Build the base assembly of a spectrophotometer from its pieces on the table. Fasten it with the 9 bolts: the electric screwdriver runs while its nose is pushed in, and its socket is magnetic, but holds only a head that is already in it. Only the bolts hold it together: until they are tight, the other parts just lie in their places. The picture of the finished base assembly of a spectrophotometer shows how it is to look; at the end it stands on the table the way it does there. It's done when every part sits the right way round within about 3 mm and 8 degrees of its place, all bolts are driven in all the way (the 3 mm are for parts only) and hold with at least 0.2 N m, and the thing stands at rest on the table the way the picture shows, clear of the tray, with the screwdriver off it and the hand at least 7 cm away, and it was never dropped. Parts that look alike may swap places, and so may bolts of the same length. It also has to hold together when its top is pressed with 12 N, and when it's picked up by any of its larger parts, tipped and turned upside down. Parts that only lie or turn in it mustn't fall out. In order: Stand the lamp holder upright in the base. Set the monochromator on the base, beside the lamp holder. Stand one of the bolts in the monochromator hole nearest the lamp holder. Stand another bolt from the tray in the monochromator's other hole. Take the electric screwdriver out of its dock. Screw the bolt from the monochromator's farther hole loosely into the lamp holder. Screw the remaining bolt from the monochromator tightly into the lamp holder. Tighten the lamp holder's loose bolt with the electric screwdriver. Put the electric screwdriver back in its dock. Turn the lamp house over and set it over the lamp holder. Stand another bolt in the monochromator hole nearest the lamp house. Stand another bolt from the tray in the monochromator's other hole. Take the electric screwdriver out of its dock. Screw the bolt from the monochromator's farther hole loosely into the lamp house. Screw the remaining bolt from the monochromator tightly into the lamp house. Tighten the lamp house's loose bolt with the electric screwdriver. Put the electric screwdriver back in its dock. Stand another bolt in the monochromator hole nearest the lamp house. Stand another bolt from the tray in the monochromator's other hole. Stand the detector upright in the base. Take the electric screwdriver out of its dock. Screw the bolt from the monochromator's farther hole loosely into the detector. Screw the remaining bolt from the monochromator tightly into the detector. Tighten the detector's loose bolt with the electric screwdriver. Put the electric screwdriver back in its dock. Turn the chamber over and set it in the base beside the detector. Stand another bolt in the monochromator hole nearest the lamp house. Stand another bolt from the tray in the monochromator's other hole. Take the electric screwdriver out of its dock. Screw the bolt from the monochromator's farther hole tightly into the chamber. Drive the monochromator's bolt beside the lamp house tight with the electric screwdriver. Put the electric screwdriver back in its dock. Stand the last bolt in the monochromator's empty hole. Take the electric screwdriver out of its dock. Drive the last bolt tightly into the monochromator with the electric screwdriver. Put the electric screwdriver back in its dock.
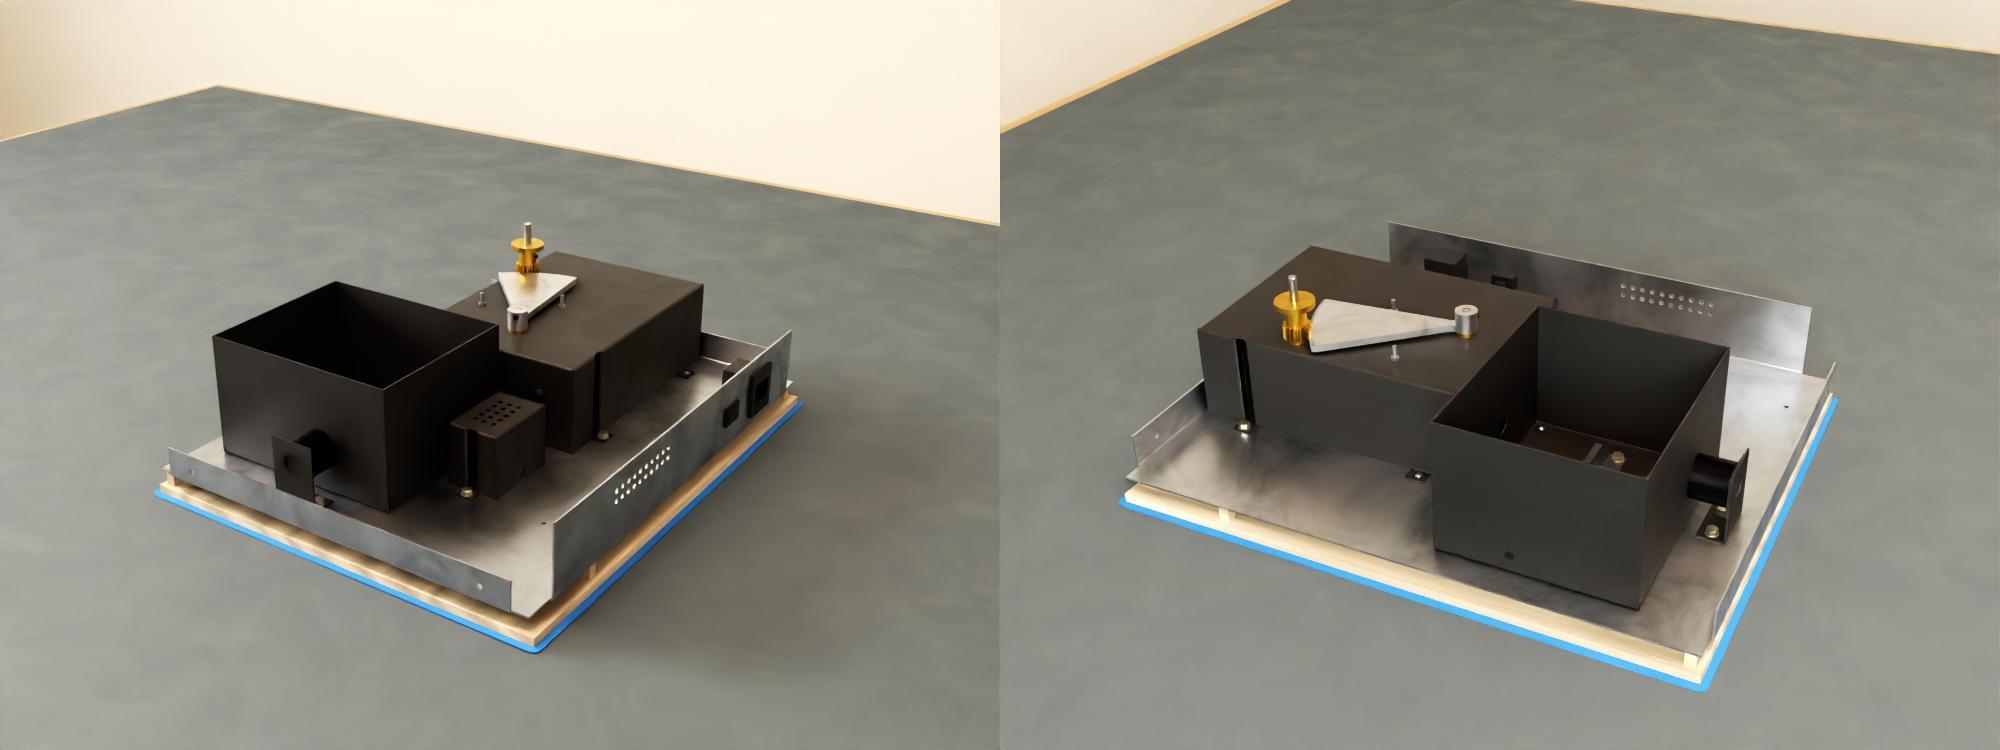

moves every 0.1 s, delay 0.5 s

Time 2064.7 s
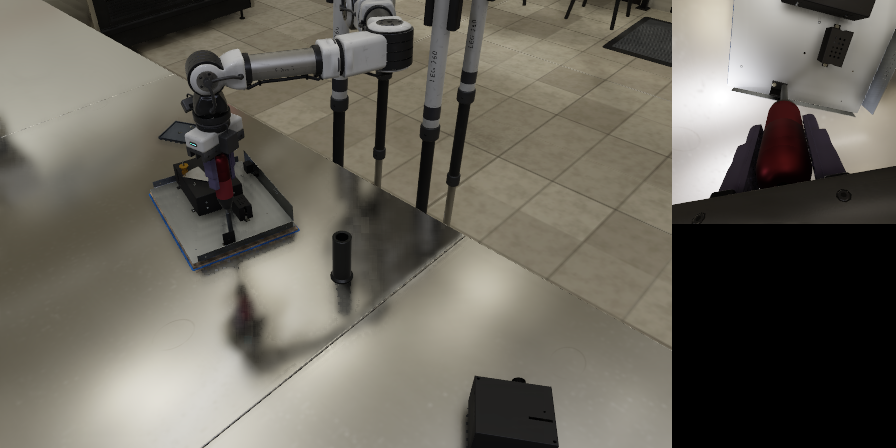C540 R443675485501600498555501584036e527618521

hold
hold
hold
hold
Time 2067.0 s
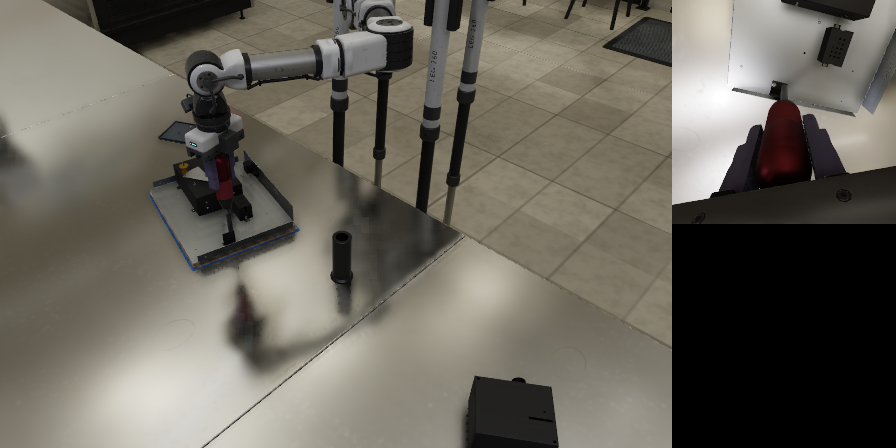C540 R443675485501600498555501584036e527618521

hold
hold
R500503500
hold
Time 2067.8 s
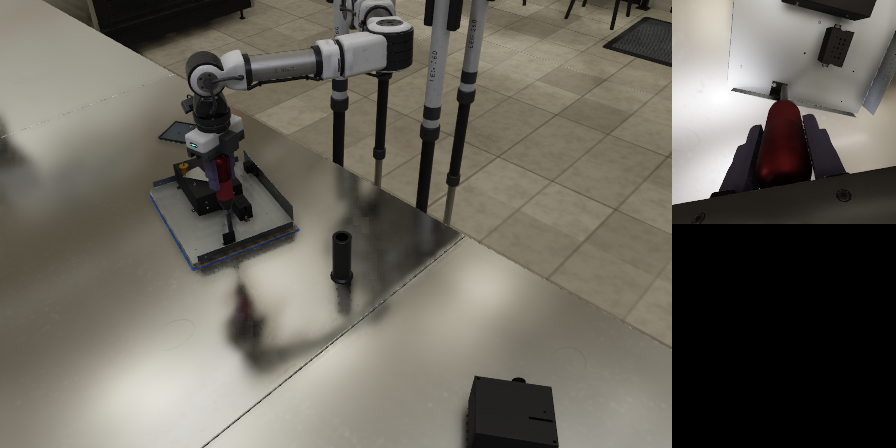C540 R443675486501600498555501584036e527618521

hold
hold
hold
hold
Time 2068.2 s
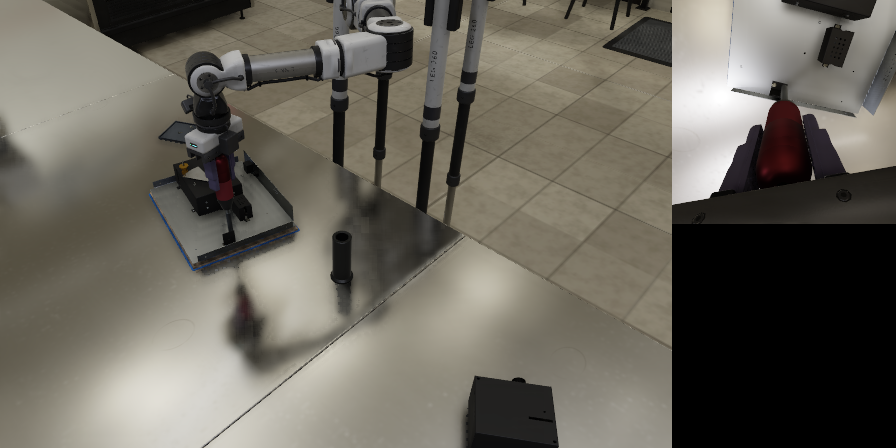C540 R443676486501600498555501584036e527618521

hold
R500502500
R500500500
R500499500
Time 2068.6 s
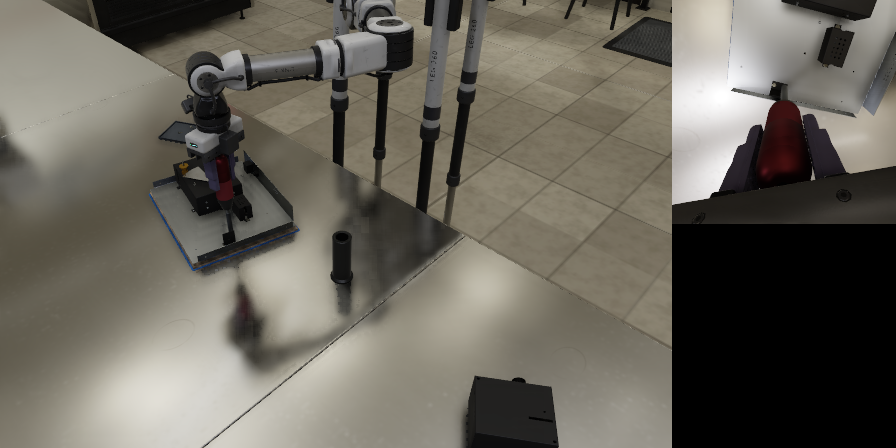C540 R443676486501600498555502584036e527618521

hold
hold
hold
hold
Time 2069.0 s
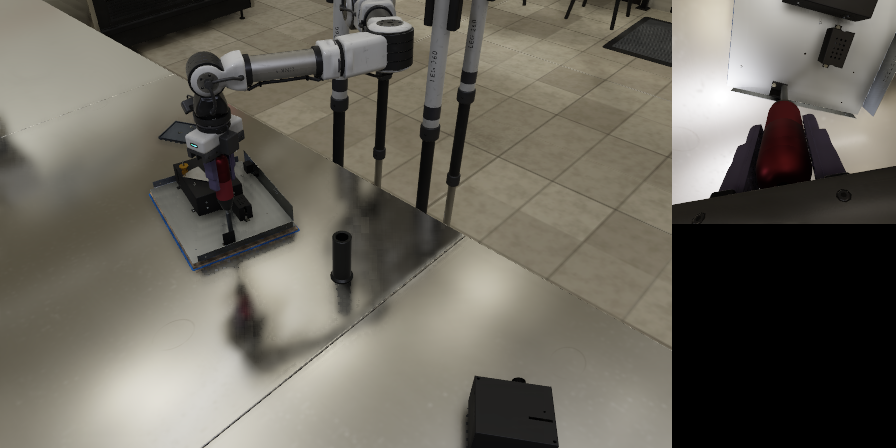C540 R443676486500600498554502584036e527618521

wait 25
R500501500
R500502500
R500503500
R500504500
hold
hold
R500503500
hold
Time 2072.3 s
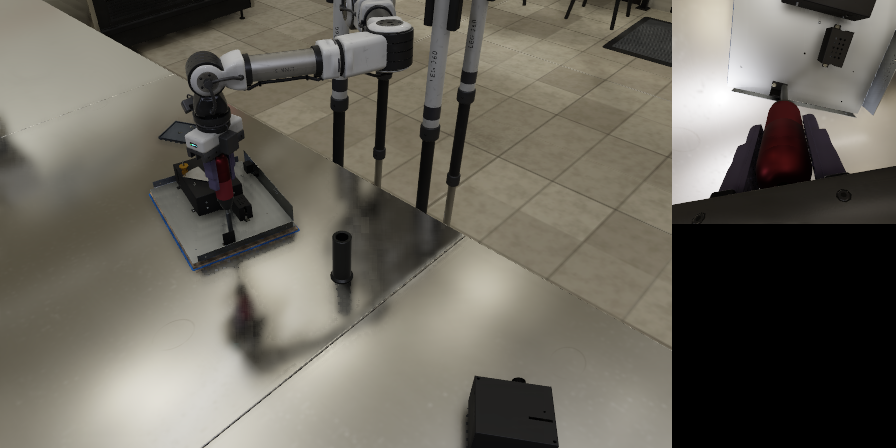C540 R443675486500600498555501584036e527618521

hold
hold
hold
hold
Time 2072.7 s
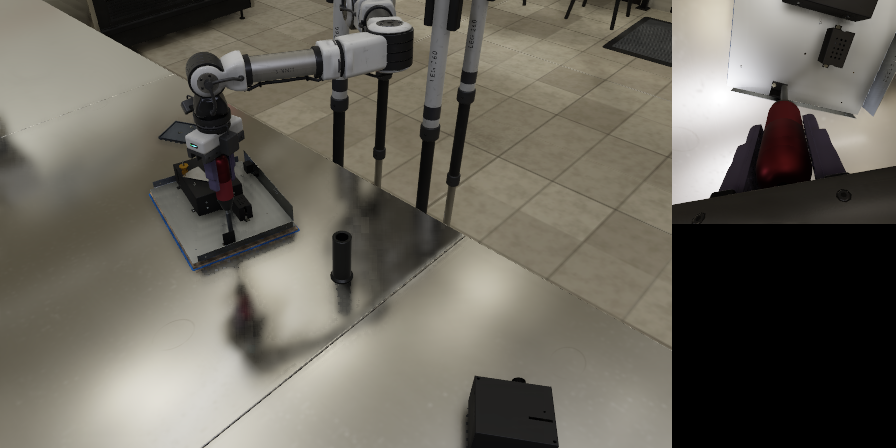C540 R443676486500600498554501584036e527618521

hold
hold
hold
hold
R500501500
R500500500
R500500500
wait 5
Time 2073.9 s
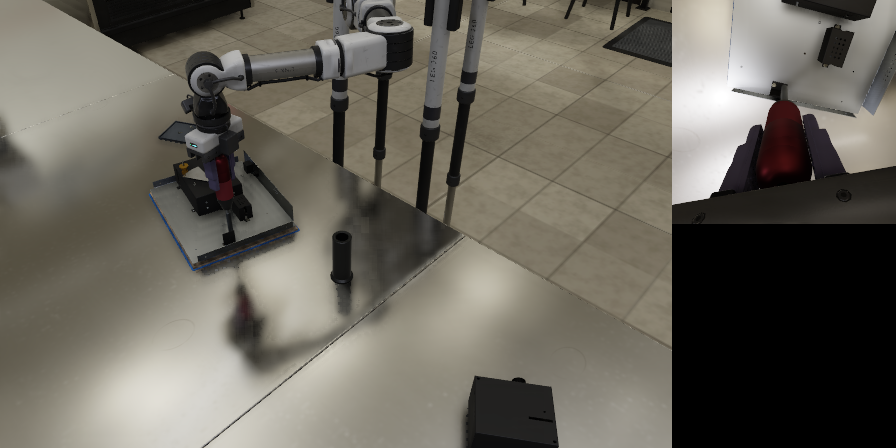C540 R443675486500600498555501584036e527618521

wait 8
R500500500
R500494500
R500485500e500486500
R500475500e500476500
R500474500e500474499
R500480500e500480499
R500487500
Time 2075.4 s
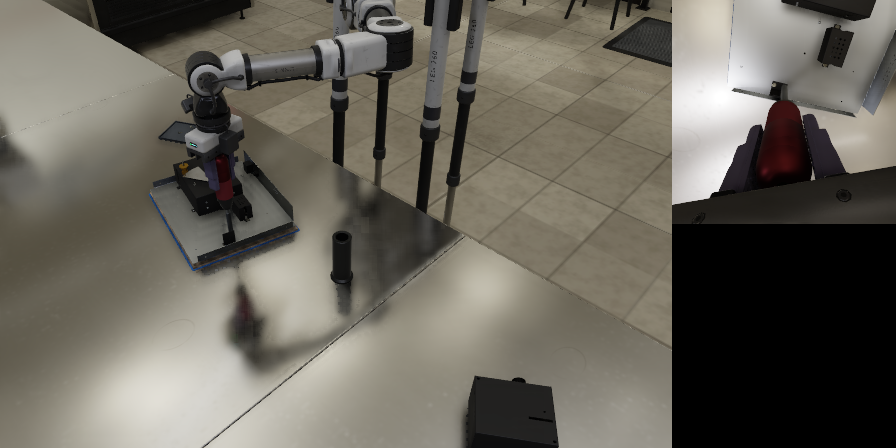C540 R443675486501600498555501584036e527618521

hold
hold
hold
hold
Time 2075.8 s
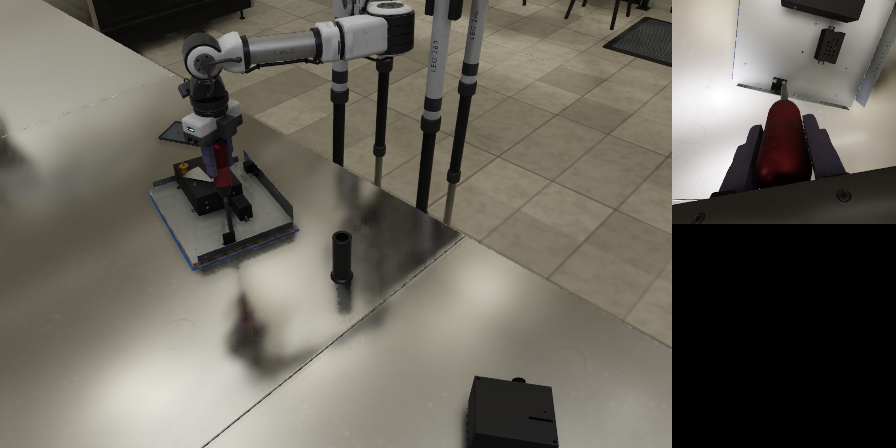C540 R443667486501600498555501583036e527610521

hold
hold
hold
hold
hold
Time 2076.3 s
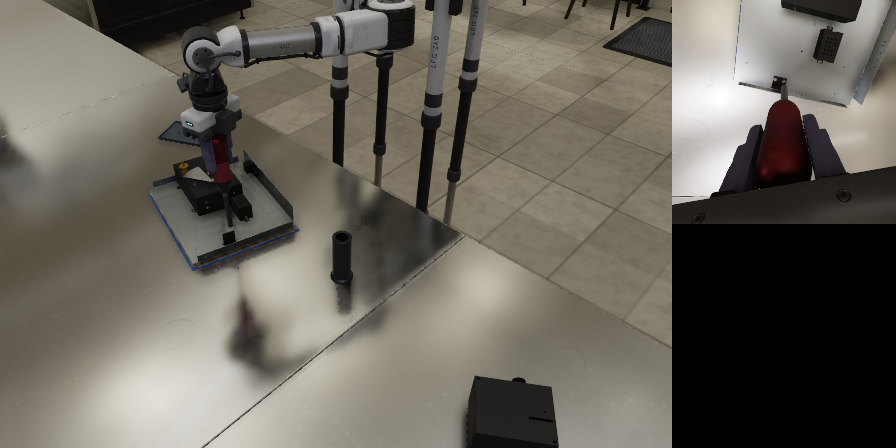C540 R443664486501600498555501584036e527607521

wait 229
R500498500
R501497500
R505494499
R513489497
R522486493
R529484488
R534483485501500500500
R538484484
R540484484501500501500
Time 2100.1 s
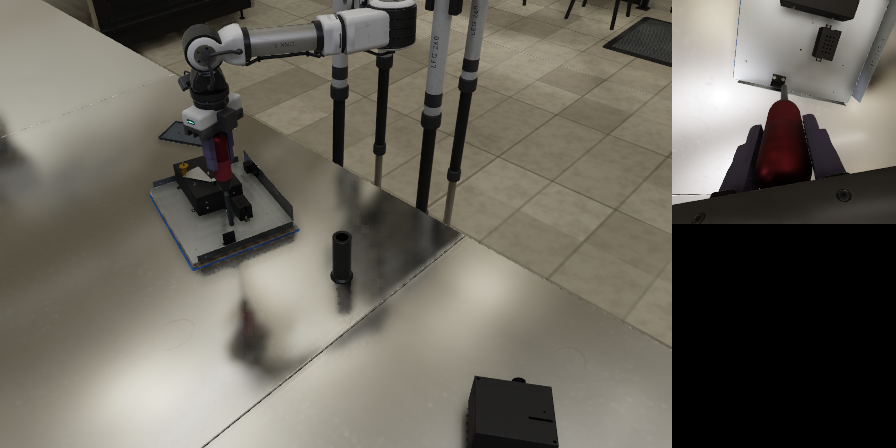C540 R445663485501600498555501583036e527607521

R542485483
R542487482
R542488483
R542489484
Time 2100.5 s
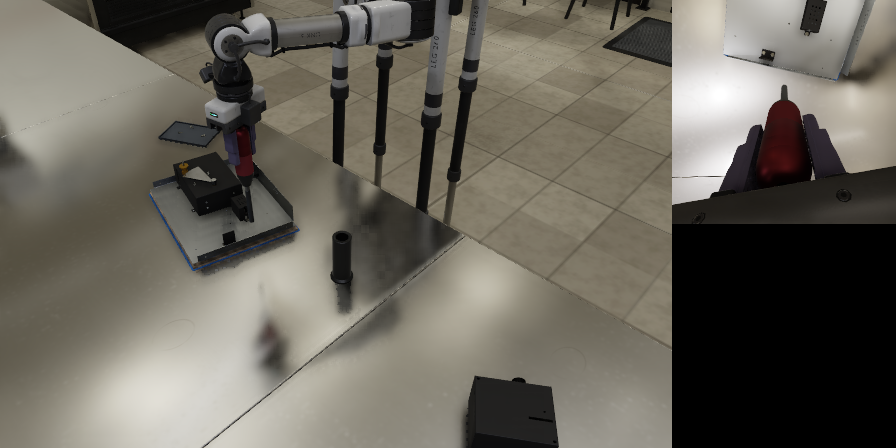C540 R458656480500600499555501584036e536604523

R542491484501499500500
R541494483
R538496484
R532497487500500500500
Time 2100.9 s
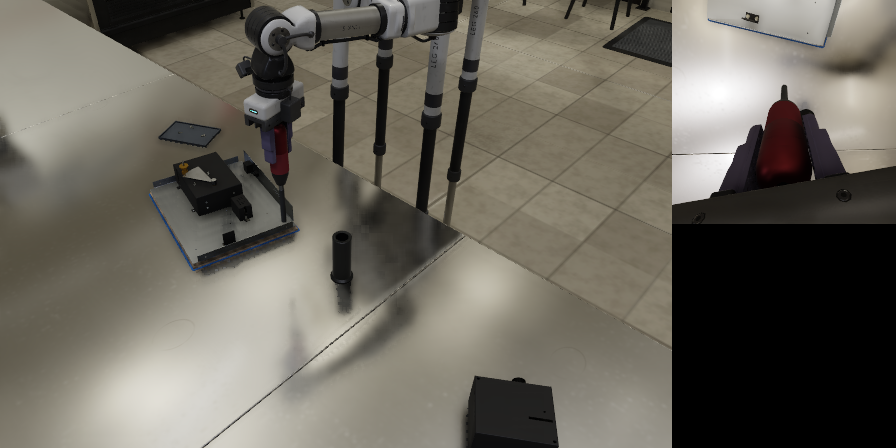C540 R477650473499600500555501583036e548602526

R522498491
R513499495
R506499498
hold
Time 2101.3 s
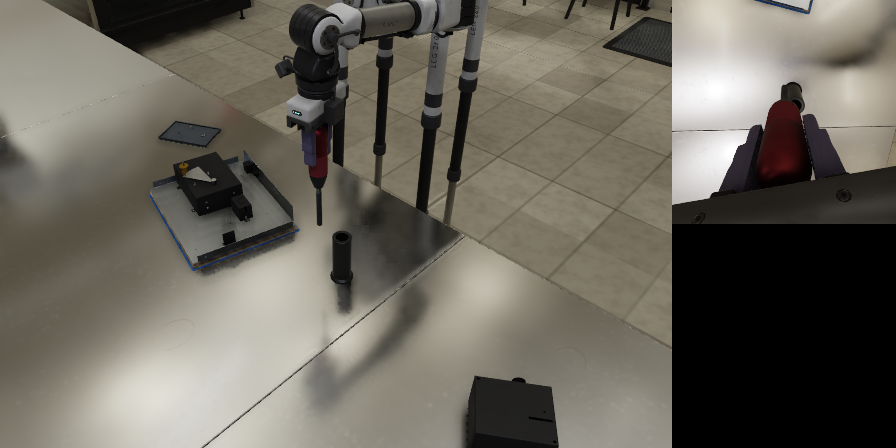C540 R495647466499600501554500584036e556601530

hold
hold
hold
hold
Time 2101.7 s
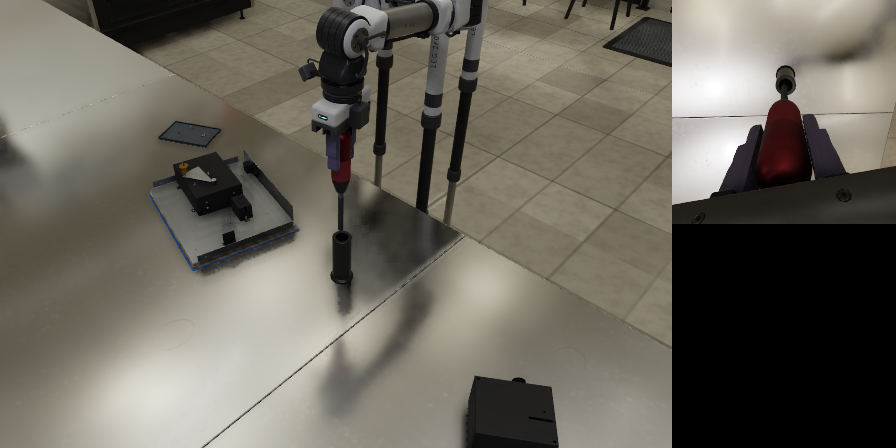C540 R503647462499600501554500584036e560601532

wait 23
R500500500
R501503501
R501508501
R501514501
R500522501
R500527500
R501531500
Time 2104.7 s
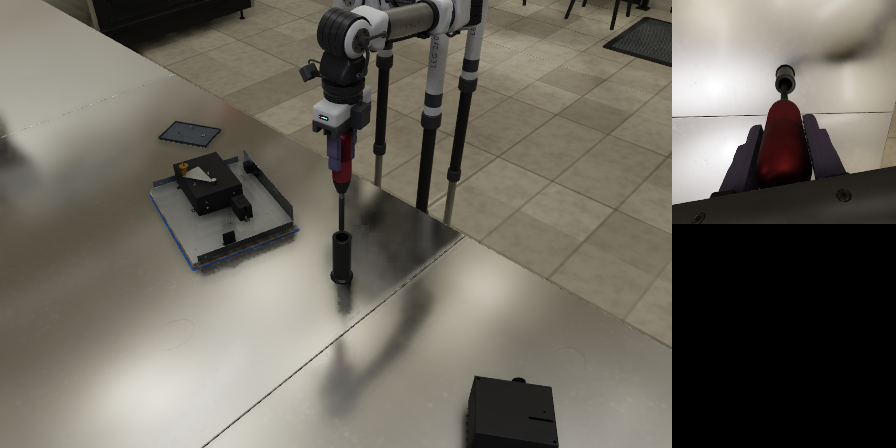C540 R503648462499600501554500584036e560602532

R500533501
R500529501
R500524500
R500518500
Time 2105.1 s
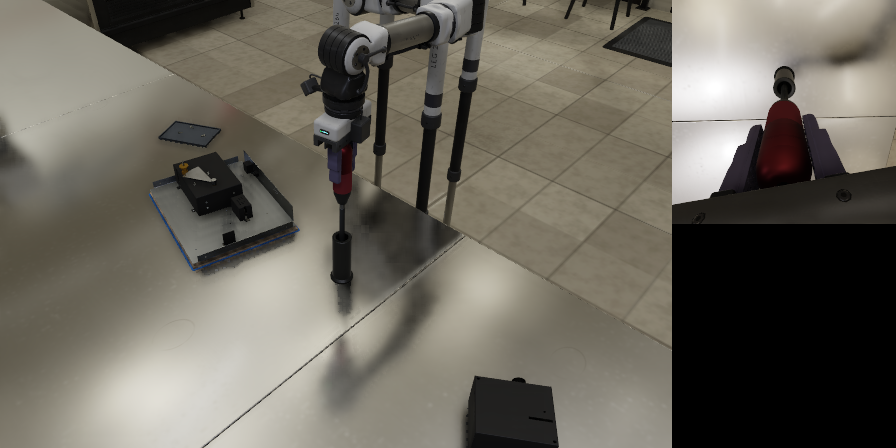C540 R504656463499600501555500584036e561605532

R499512500
R499506500
R500503500
hold
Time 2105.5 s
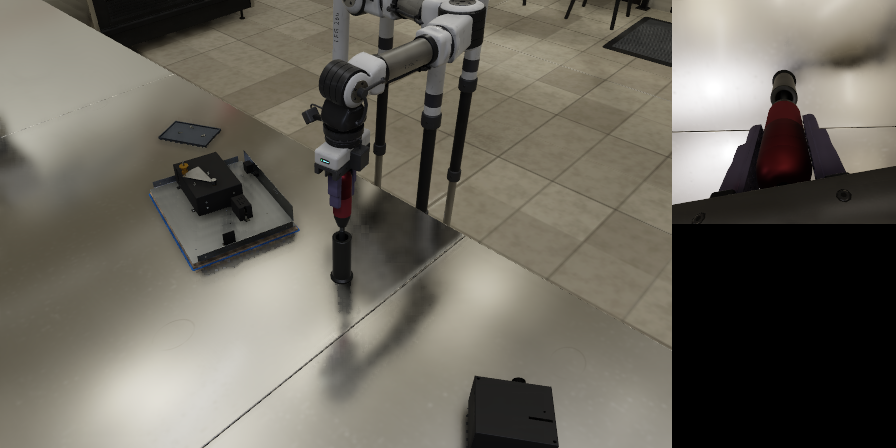C540 R504669463499600501554500584036e563612532

hold
hold
hold
hold
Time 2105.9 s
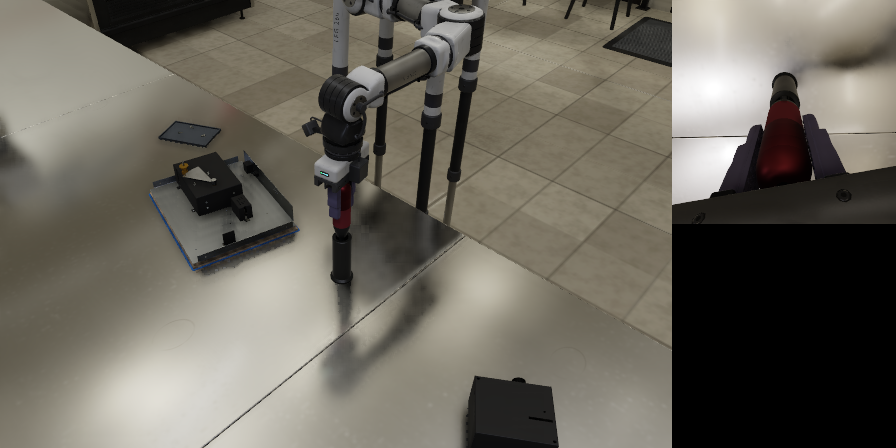C540 R503674463499600501554500584036e562615531

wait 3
R500499501
R500502501
R500505500e500508500
R500507500
R500507500
R500505500e500508500
R500505500
R500499500e500497500
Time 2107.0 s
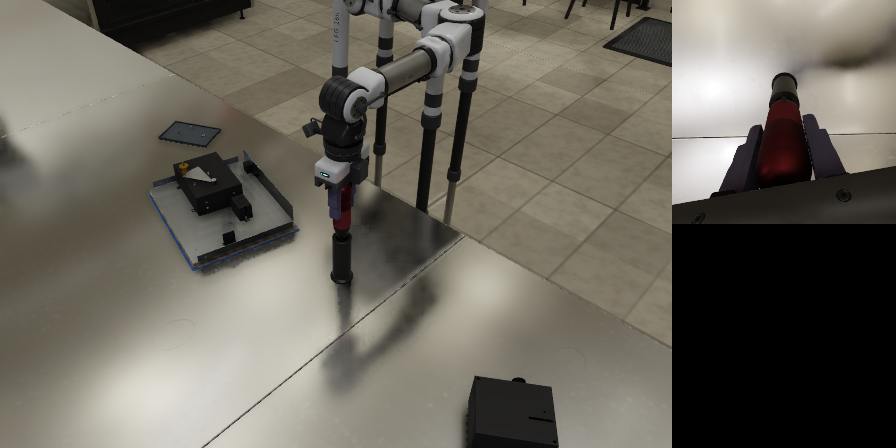C540 R504675463499600501554500584036e563615531

hold
hold
hold
hold
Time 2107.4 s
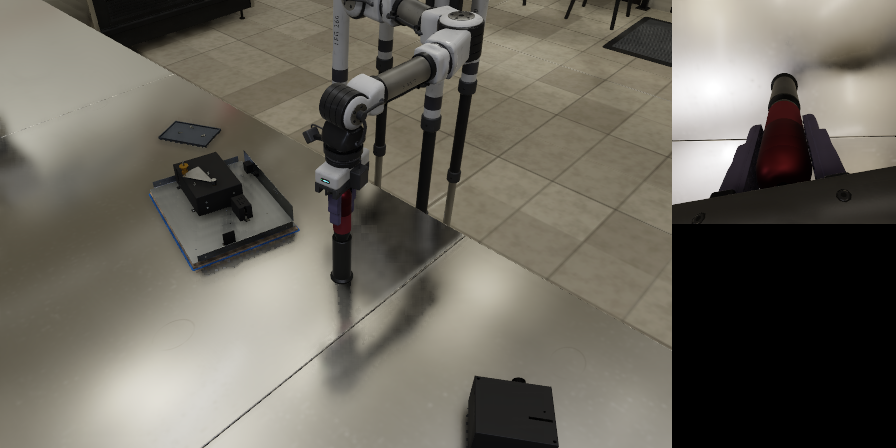C540 R504678463499600500554500584036e563619531

hold
hold
hold
hold
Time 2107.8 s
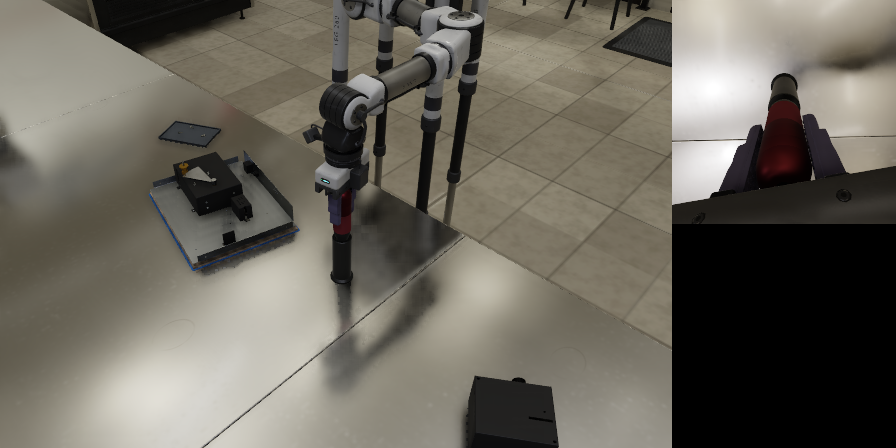C540 R504678463499600501554500584036e563618531

hold
hold
hold
hold
hold
hold
hold
R500500500
R500501500
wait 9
R500502500500500500524
hold
hold
hold
R500500500
hold
hold
hold
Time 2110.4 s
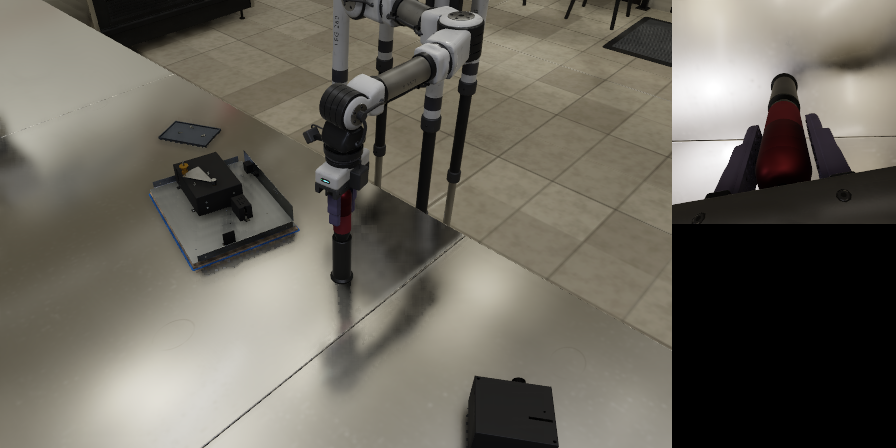C540 R504679463499600501554500584048e563618531

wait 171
R500498500
R500494500
R500487500
R500479500
R500473500
R501468500
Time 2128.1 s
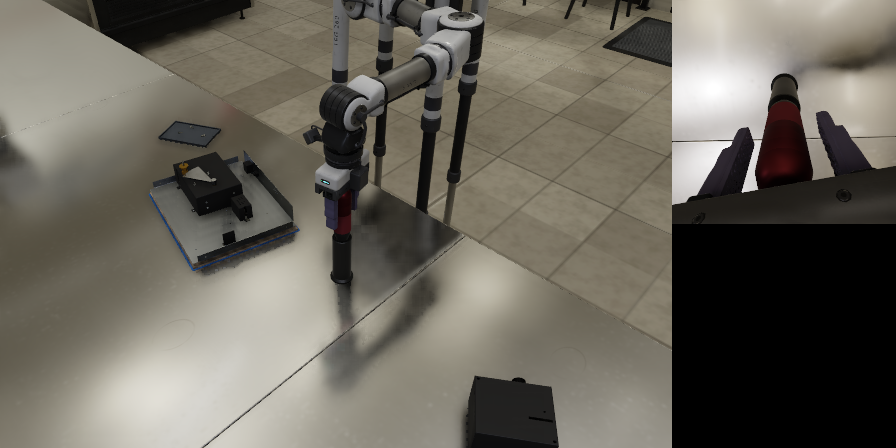C540 R504679463499600501554500584060e563618531

R501467499
R500470499
R499476500
R500484500
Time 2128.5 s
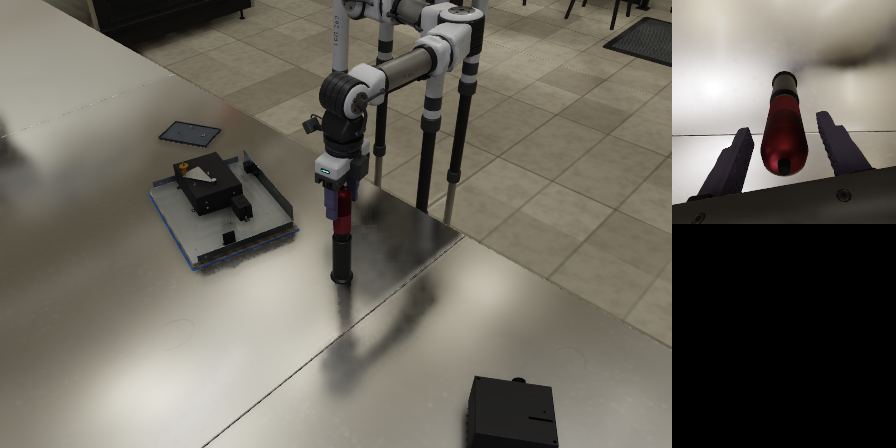C540 R504673463499600500554500584060e563616532

R500491500
hold
hold
hold
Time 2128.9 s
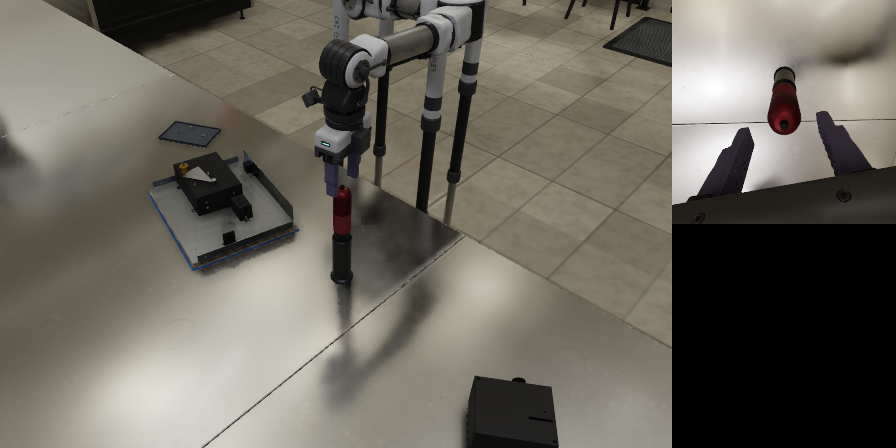C540 R504659462499600500554500584060e562609532

hold
hold
hold
hold
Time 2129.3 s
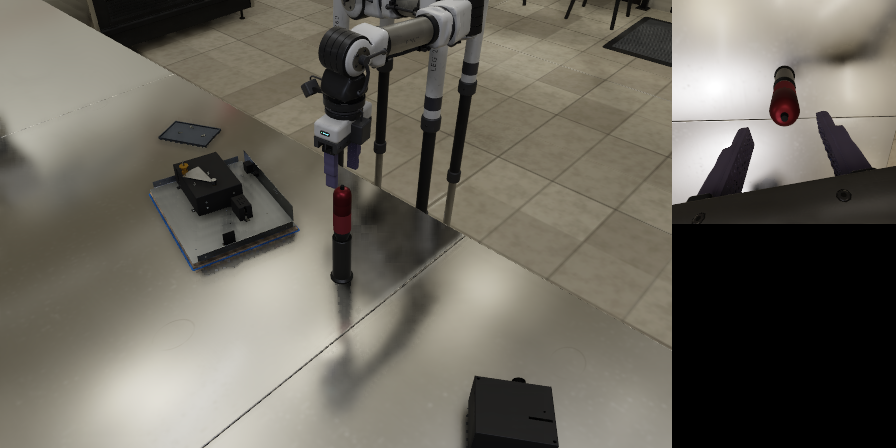C540 R504655462499600501554500584060e561606532

hold
B501502500
B502505500
B504510500
B506514500
B507518500
B508522500
B510526500
R501500500 B511529500
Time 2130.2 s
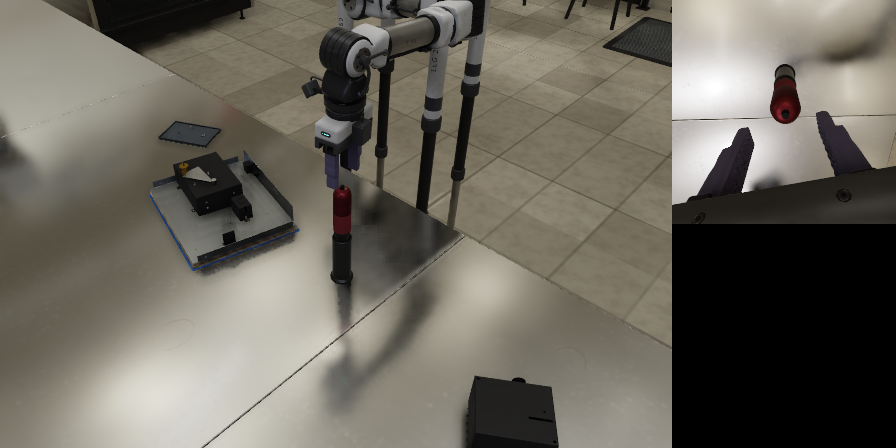C540 R504655462499600500554500584060e561606531

B513531500
B514534500
B514537500
B515539501
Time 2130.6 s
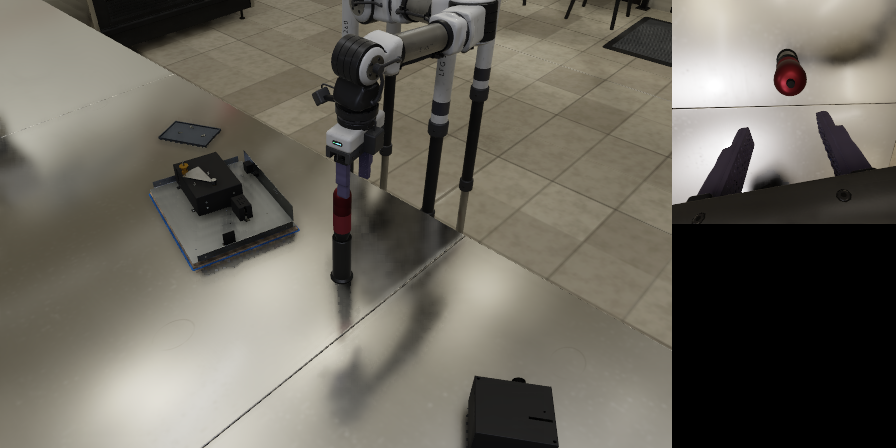C540 R510655454499600500554500584060e566606524

B516541501
B517542500
B517543500
B517543500
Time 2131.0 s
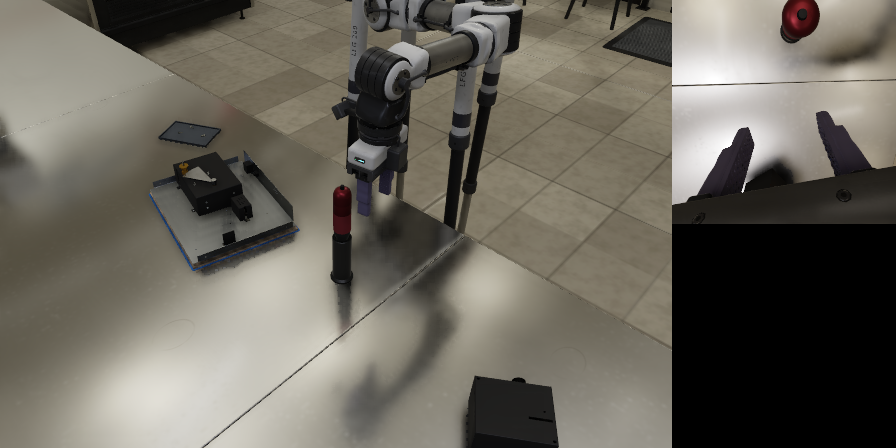C540 R519655441499600500554500584060e575606512

B517544500
B517544500
B517543500
B516541500
